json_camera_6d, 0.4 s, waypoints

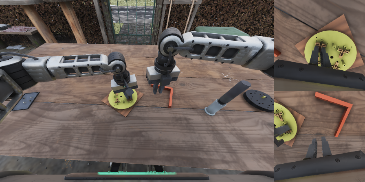R 94 -1 415, 1 65 76, 98 -14 12, 15. L -42 27 487, 14 61 78, -97 24 -1, 8. Base. Head 0 50. Camera 423, 0 -64 -77
{"right": {"position": [0.094, -0.001, 0.415], "rotation": [-0.184, -0.746, 0.640, 0.983, -0.143, 0.115], "gripper": 0.015}, "left": {"position": [-0.042, 0.027, 0.487], "rotation": [0.195, 0.756, -0.624, -0.971, 0.240, -0.012], "gripper": 0.008}, "base": [0.000, 0.000, 0.000], "head": [0.000, 0.874]}

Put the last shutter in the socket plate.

{"right": {"position": [0.094, -0.001, 0.415], "rotation": [-0.184, -0.746, 0.640, 0.983, -0.143, 0.115], "gripper": 0.015}, "left": {"position": [-0.044, 0.029, 0.487], "rotation": [0.195, 0.756, -0.625, -0.973, 0.230, -0.026], "gripper": 0.006}, "base": [0.000, 0.000, 0.000], "head": [-0.001, 0.872]}
